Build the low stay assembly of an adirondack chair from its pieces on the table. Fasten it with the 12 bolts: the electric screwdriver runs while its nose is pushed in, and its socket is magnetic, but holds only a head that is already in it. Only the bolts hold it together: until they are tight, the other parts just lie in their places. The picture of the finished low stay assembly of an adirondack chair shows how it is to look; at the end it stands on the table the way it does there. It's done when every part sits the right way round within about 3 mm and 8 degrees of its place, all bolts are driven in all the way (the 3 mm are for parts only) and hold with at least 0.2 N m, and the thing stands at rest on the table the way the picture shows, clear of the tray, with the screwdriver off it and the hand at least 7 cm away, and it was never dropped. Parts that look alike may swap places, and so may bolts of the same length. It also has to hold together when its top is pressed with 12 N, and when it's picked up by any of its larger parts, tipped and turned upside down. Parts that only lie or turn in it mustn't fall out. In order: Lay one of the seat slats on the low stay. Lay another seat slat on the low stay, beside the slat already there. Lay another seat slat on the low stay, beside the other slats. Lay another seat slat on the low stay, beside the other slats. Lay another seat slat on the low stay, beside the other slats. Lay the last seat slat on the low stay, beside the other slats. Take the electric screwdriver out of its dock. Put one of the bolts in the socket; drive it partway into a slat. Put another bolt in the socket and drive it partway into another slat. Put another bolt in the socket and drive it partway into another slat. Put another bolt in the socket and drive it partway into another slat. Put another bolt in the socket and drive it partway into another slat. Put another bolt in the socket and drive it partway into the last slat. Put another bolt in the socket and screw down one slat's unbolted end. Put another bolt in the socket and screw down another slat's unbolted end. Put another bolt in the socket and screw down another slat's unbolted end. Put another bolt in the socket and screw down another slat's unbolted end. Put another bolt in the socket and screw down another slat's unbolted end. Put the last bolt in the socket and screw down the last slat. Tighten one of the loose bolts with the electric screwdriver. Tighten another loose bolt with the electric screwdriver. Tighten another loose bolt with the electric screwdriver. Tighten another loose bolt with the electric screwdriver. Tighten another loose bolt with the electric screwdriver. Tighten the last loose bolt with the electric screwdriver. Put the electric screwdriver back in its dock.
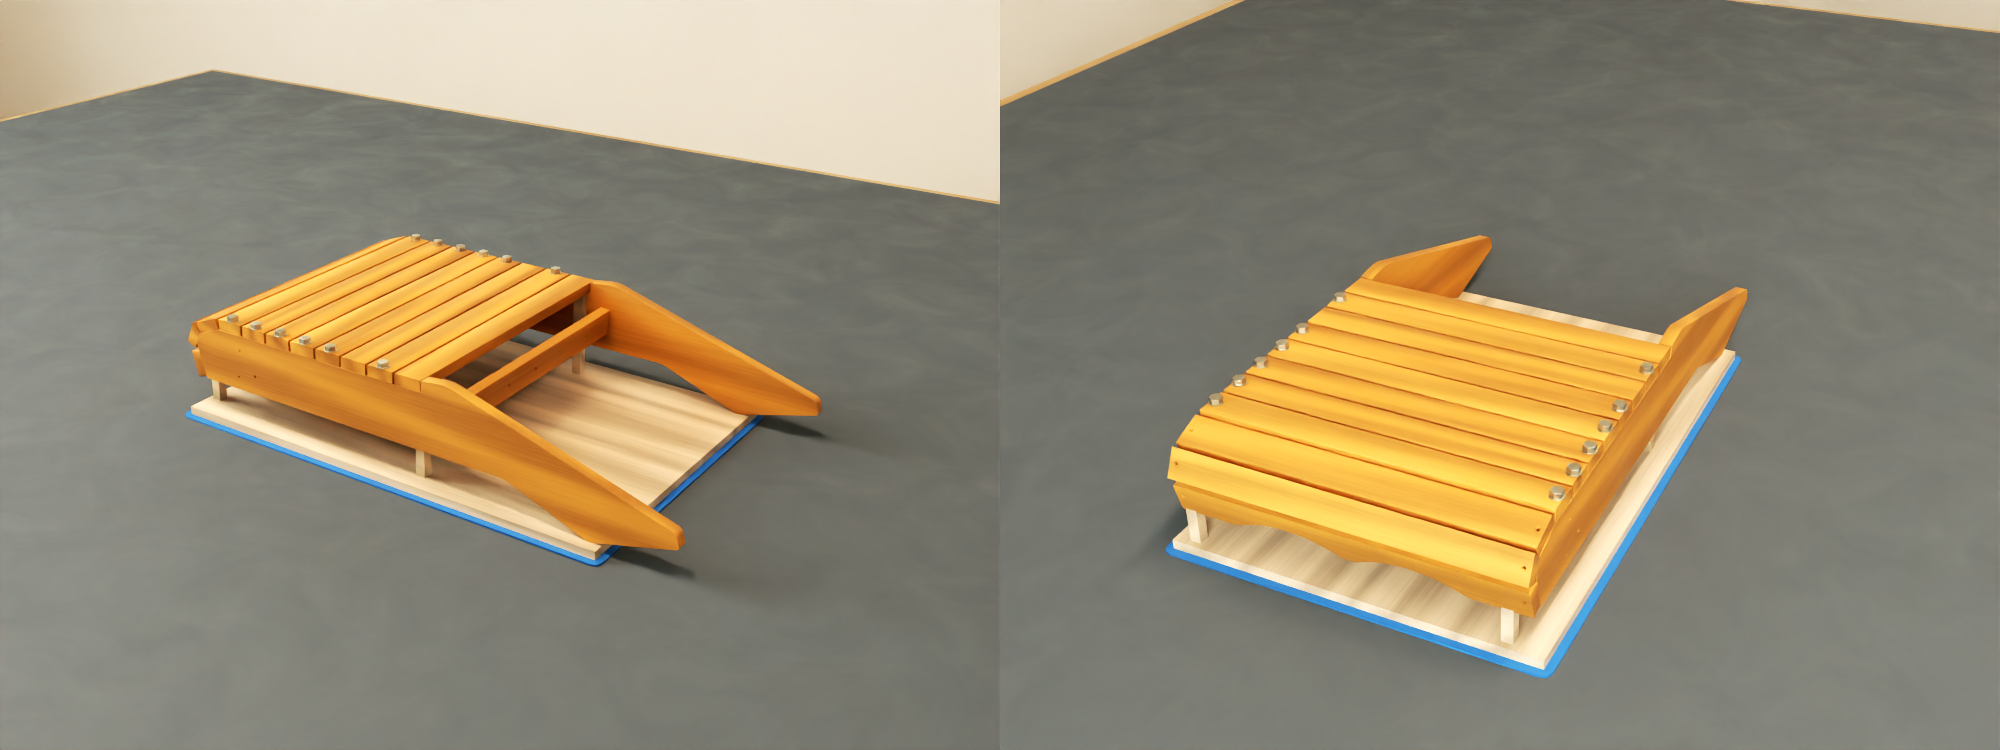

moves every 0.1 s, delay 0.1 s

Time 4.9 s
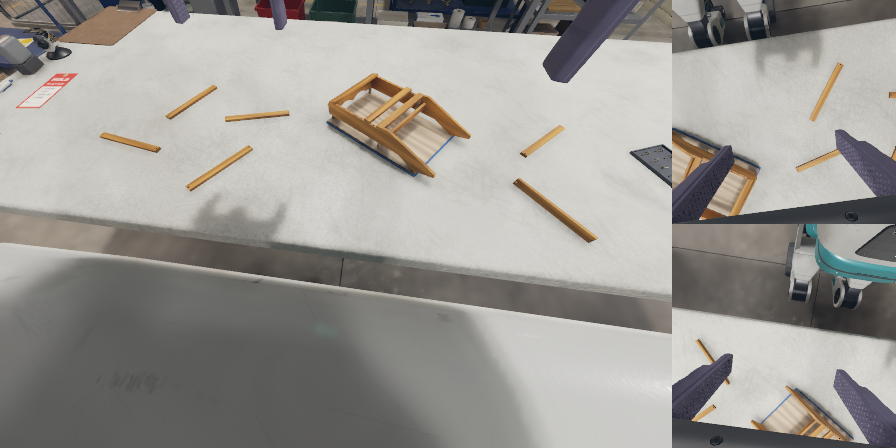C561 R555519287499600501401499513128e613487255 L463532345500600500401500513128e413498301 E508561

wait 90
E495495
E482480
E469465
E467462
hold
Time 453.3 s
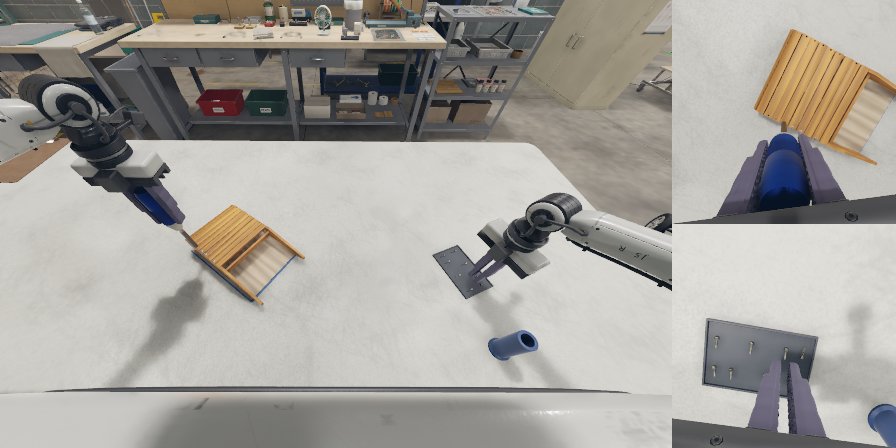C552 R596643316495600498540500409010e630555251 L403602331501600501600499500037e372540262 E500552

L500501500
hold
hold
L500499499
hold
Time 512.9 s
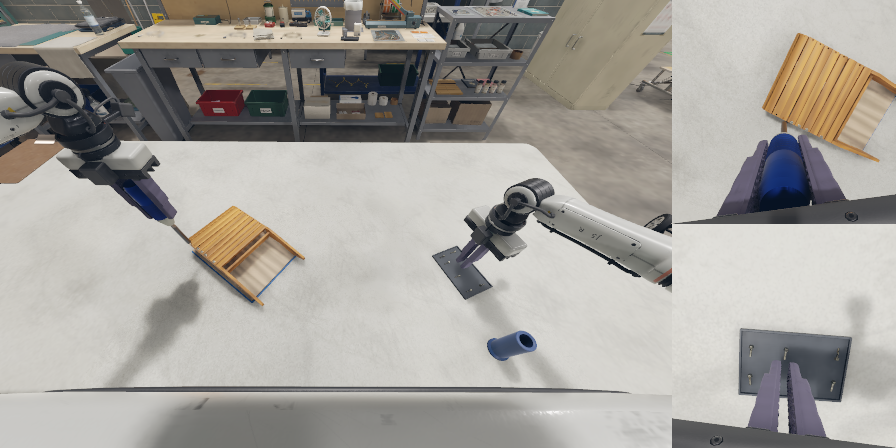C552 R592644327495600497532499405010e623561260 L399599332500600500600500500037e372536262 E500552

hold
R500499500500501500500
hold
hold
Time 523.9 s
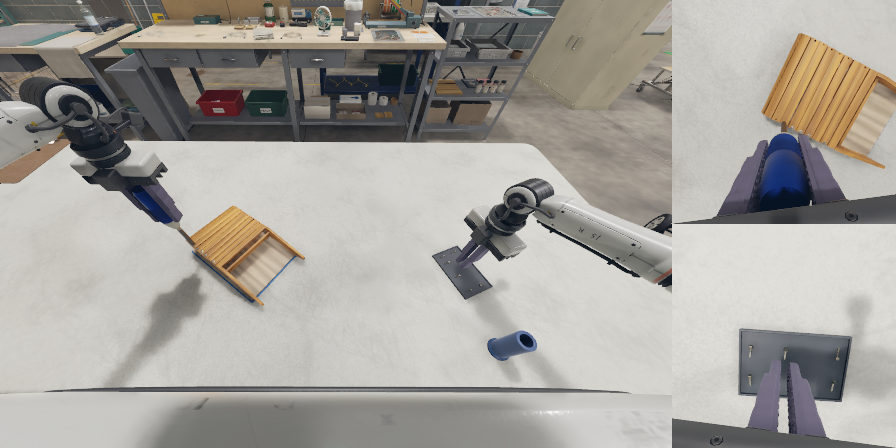C552 R592644327495600497531499405010e623561260 L399604334500600501600500500037e373542263 E500552

hold
L498500500
L495500501
L495500502
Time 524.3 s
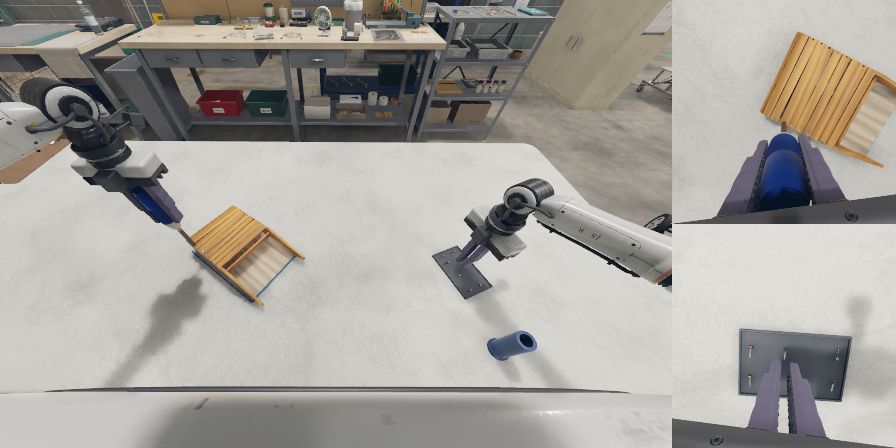C552 R592644327495600497531499405010e623561260 L399604334501600500600499500037e373542263 E500552

hold
L501500501
L504500501
L505499501
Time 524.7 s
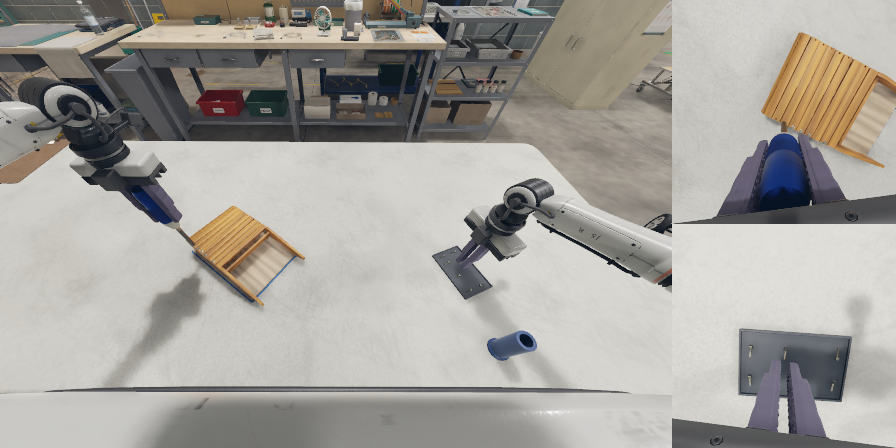C552 R592644327495600497531499405010e623561260 L399604334501600500600499500037e373542263 E500552

hold
L501500501
L499500499
L499500499
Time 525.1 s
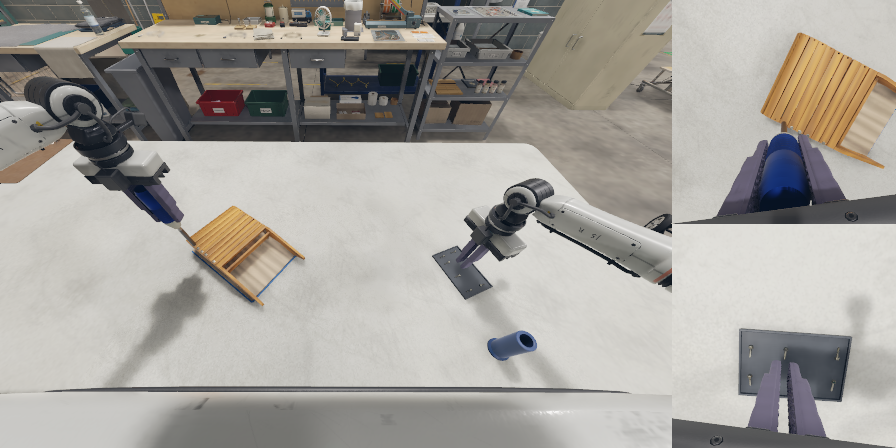C552 R592644327495600497531499405010e623561260 L400604334500600500600500500037e374542264 E500552

hold
hold
hold
hold
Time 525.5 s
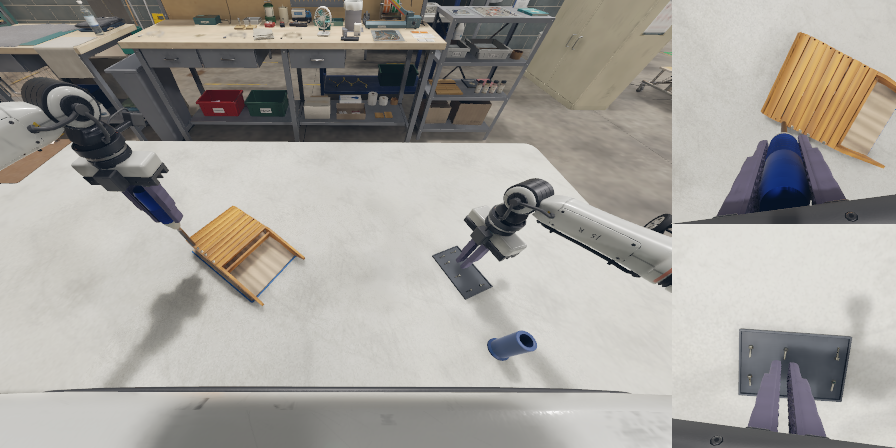C552 R592644327495600497531499405010e623561260 L399604334500600500600500500037e373542263 E500552

hold
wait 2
Le502515500
hold
hold
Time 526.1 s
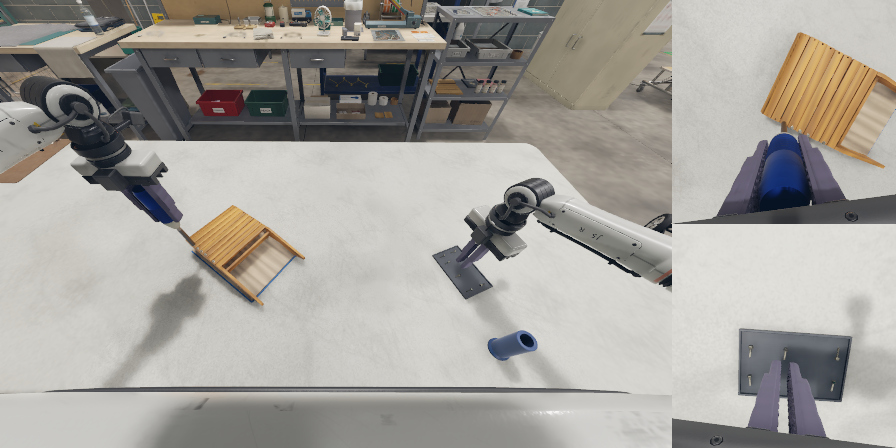C552 R592644327495600497531499405010e623561260 L399603334500600500600500500037e374544263 E500552

hold
hold
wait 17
L500500500
L499501500
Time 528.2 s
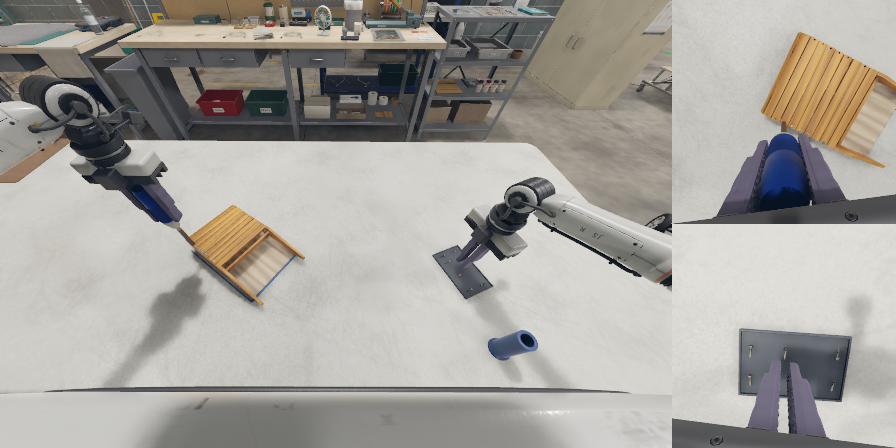C552 R592643327495600497531499405010e623561260 L399603334500600500600500500037e374545263 E500552

L499503500
L499504499
L499504500
L500504500
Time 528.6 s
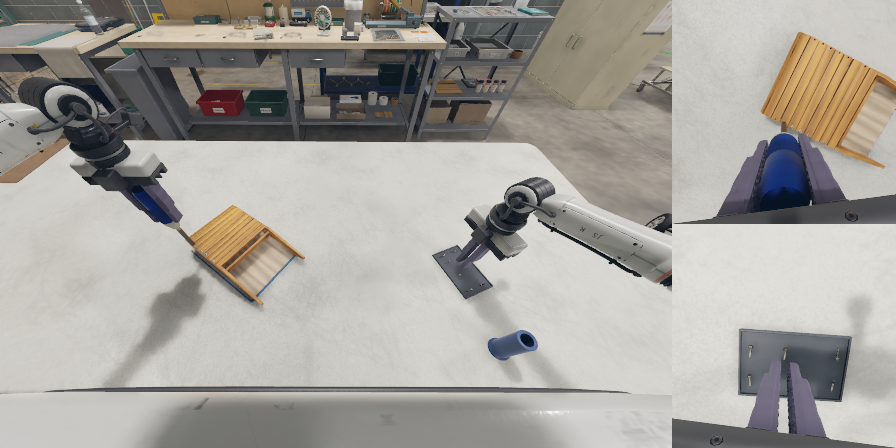C552 R592643327495600497531499405010e623561260 L399604334501600501600499500037e373546263 E500552

L500504500
L500504500500500500500
hold
hold
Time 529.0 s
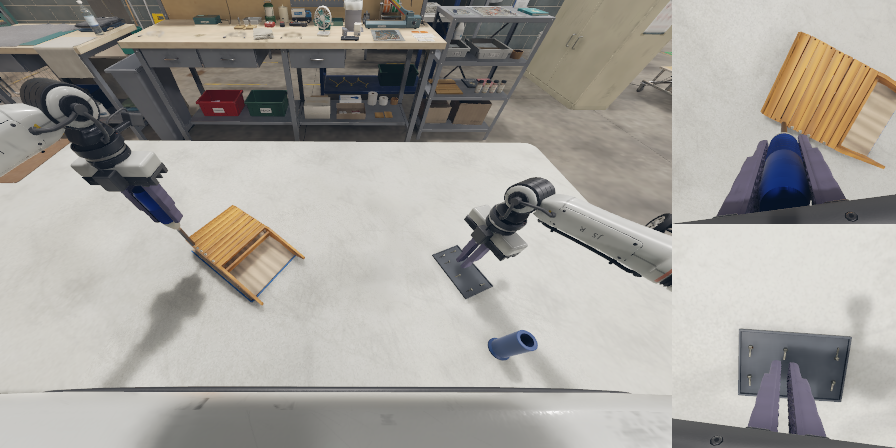C552 R592644327495600497531499405010e623561260 L399604334501600500600499500037e374546263 E500552

hold
hold
hold
hold
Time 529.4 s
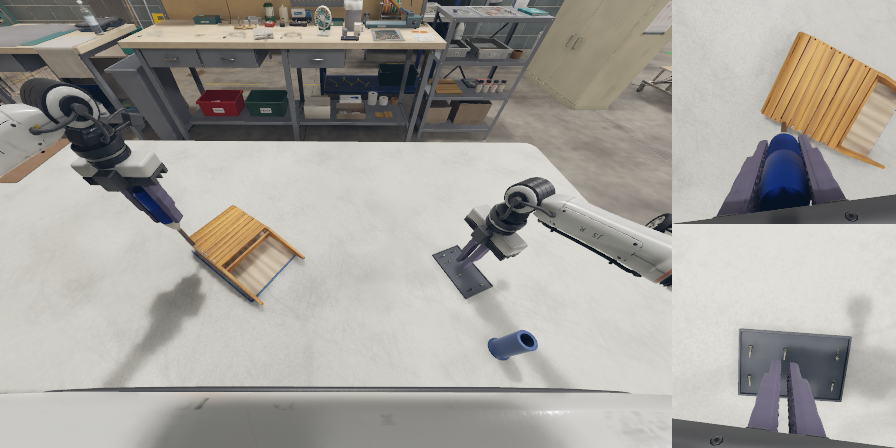C552 R592643327495600497531499405010e623561260 L399604334501600500600499500037e374546263 E500552

hold
hold
hold
hold
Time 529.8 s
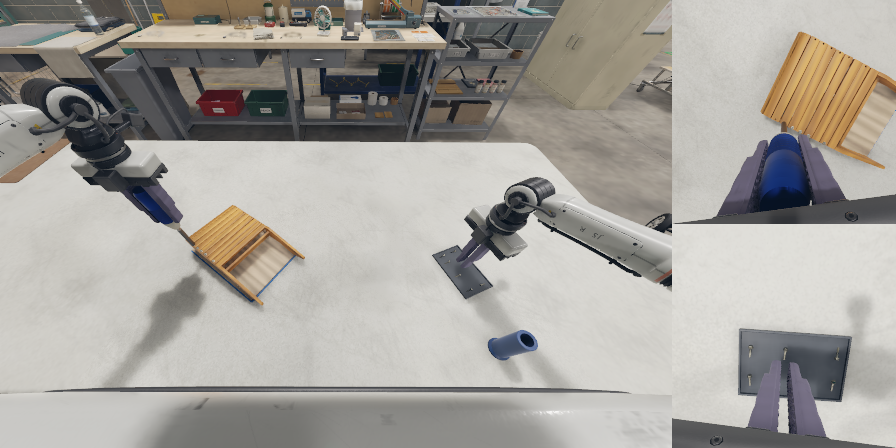C552 R592643327495600497531499405010e623561260 L399604334501600500600499500037e374546263 E500552

hold
hold
hold
hold
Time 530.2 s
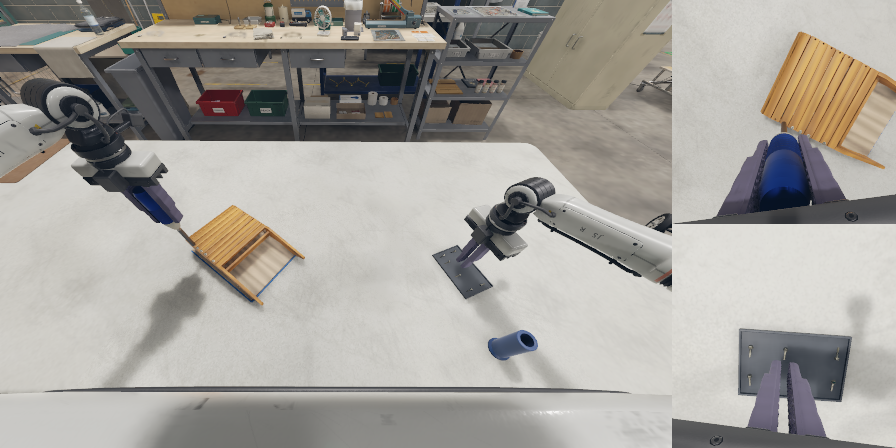C552 R592643327495600497531499405010e623561260 L399604334501600500600499500037e374546263 E500552

hold
hold
hold
hold
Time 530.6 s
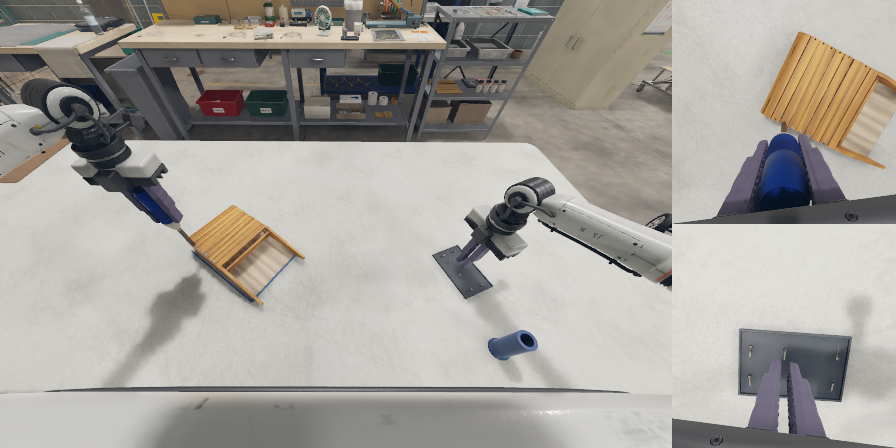C552 R592643327495600497531499405010e623561260 L399604334501600500600499500037e374546263 E500552

hold
hold
hold
hold
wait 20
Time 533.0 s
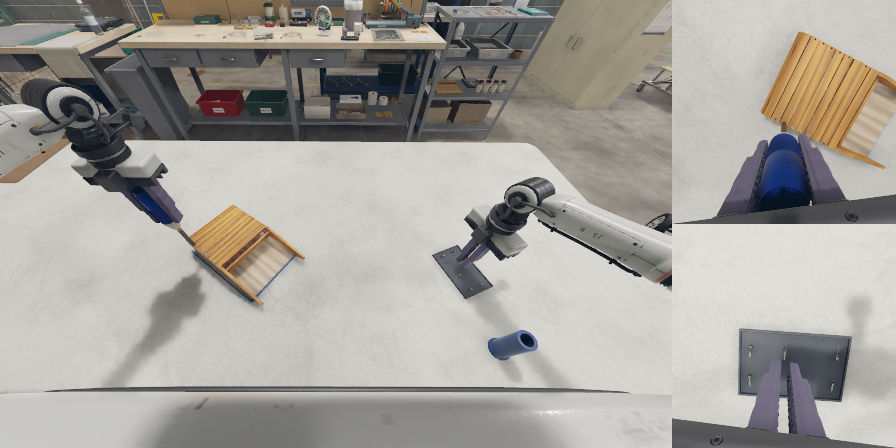C552 R592643327495600497531499405010e623561260 L399604334501600500600499500037e374546263 E500552

hold
hold
hold
hold
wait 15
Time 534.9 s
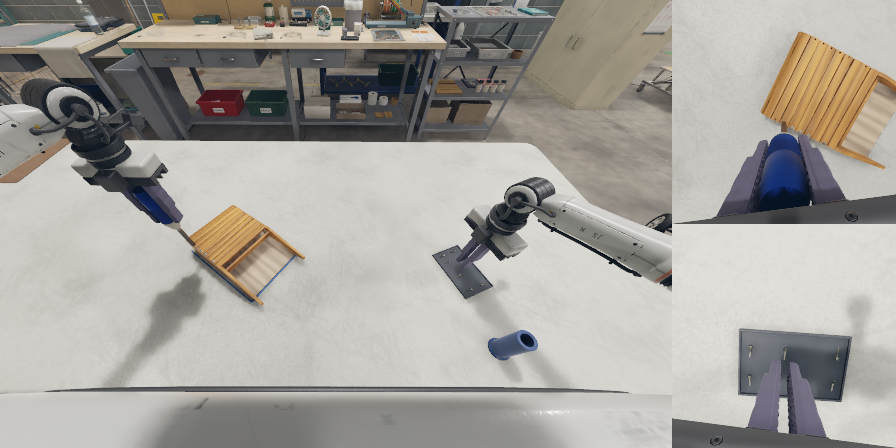C552 R592643327495600497531499405010e623561260 L399604334501600500600499500037e374546263 E500552

hold
hold
hold
hold
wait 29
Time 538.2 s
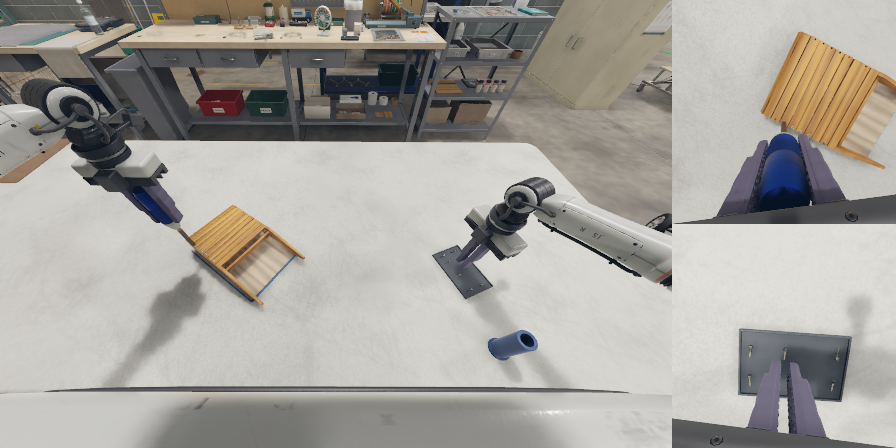C552 R592643327495600497531499405010e623561260 L399604334501600500600499500037e374546263 E500552

hold
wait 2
R500501500
R502503501
R503505502
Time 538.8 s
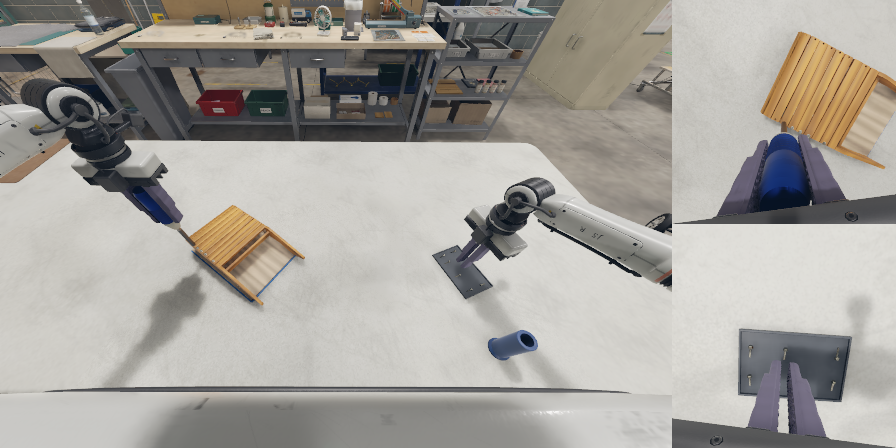C552 R592644327495600497531499405010e623561260 L399604334501600500600499500037e374546263 E500552

R502507501500499500500
R501507501
R501507501
R501506501
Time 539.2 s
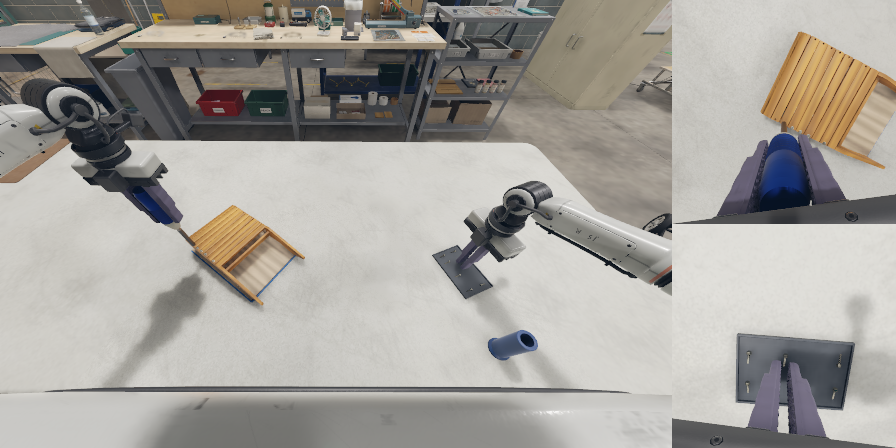C552 R593647328495600497532499405010e623562260 L399604334501600500600499500037e374546263 E500552

R500505500
R500504500
R500504500
R500503500
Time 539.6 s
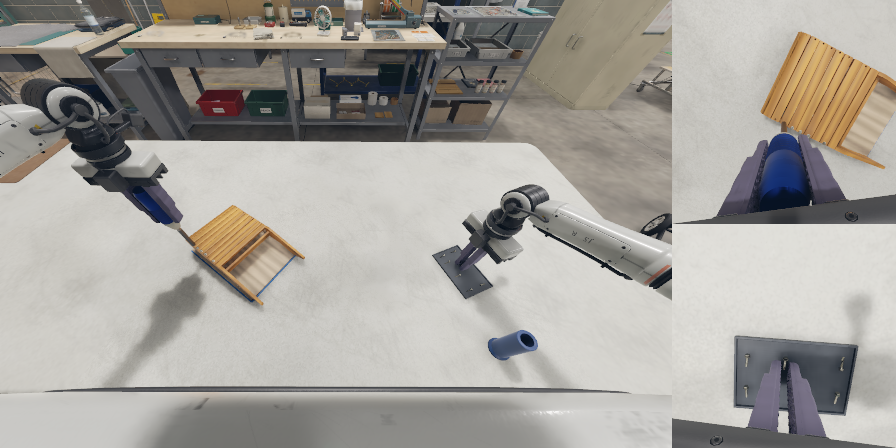C552 R593649328495600497532499405010e622563261 L399604334501600500600499500037e374546263 E500552

hold
hold
hold
hold
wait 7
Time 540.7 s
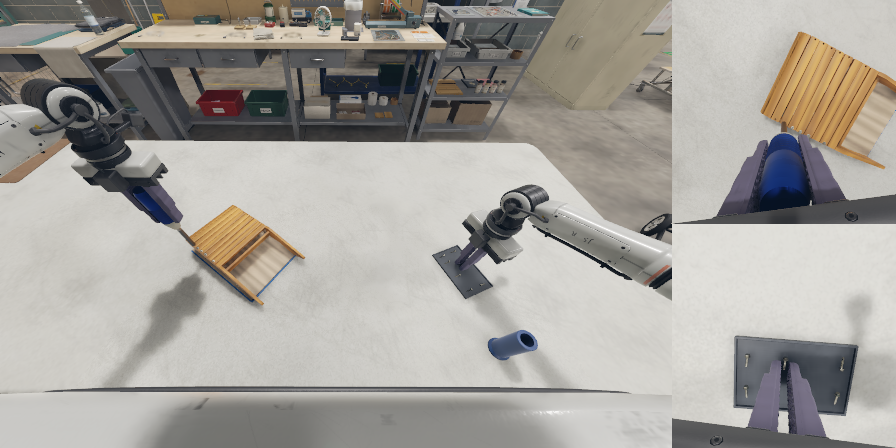C552 R593649328495600498532499405010e622563261 L399604334501600500600499500037e374546263 E500552

hold
hold
R500502500500500500491
hold
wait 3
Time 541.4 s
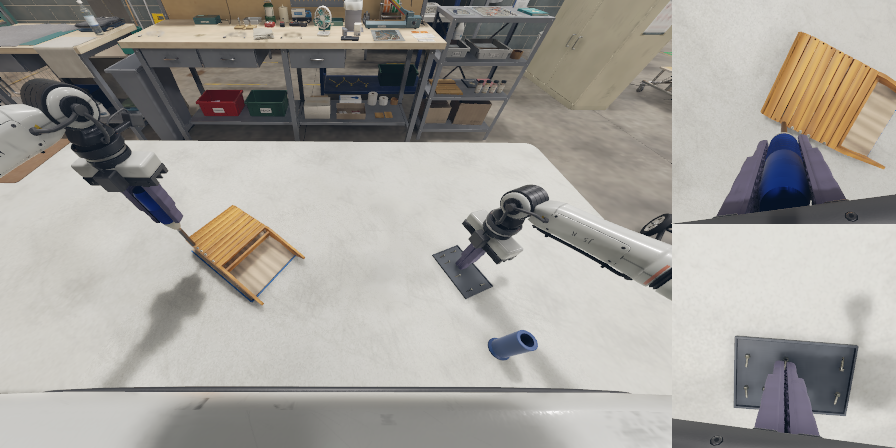C552 R593649328495600498532499405002e622563261 L399604334501600500600499500037e374546263 E500552

hold
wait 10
R500501500 L500501500
R500498500 L500498500
R495491499500496503500 L503491499
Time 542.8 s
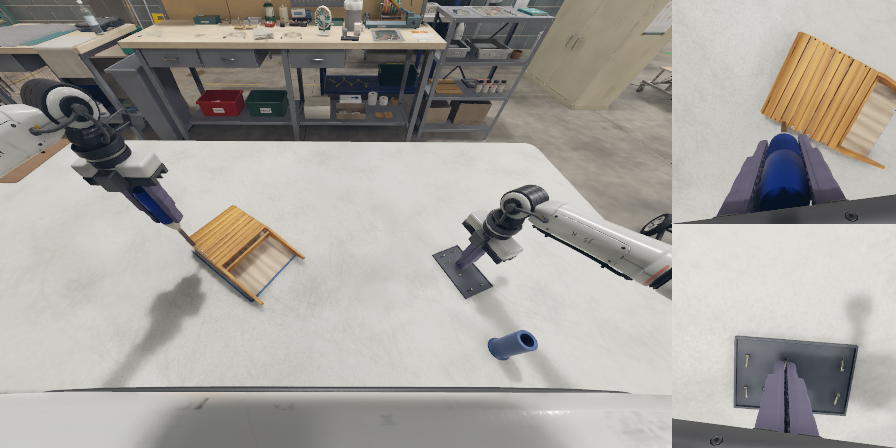C552 R593649328495600498532499405002e622563260 L399604334501600500600499500037e374546263 E500552

R486481497501488507500 L510479497
R478479494503479510500 L521472493
R471486493505473513500 L534481489
R467493492506470515500 L542490487
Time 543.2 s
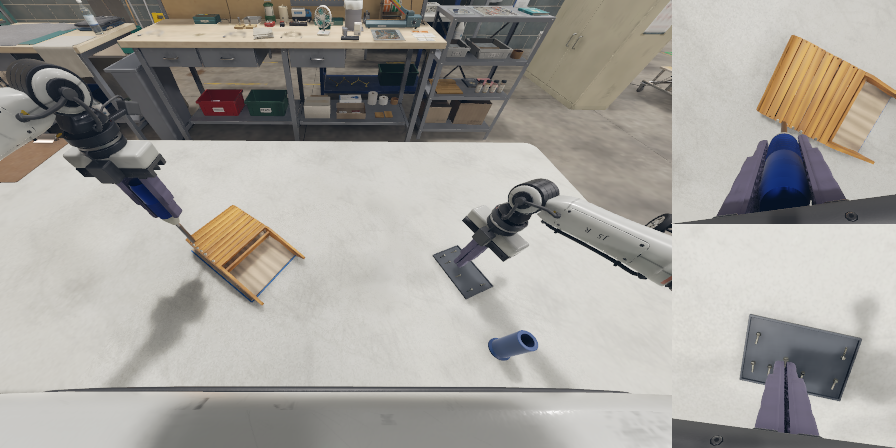C552 R587642326487599498548505413002e625561258 L404597332501600501600499500037e374544264 E500552

R466494491507470516500 L544493487
R467494491509471516500 L544493487
R467493491511471516500 L544493486e511498515
R466492490513471515500 L545492486e512493516
